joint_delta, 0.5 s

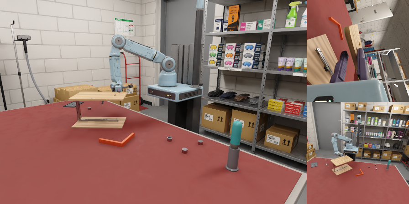R joints 36 62 13 121 60 94 -120, 516 0 177, 47 88 0, 0 0 100, 22. Torso joints 588. Base. Camera 1220 1088 450, -66 -71 -26, -73 68 1

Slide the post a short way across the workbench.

R500502500499500499499500
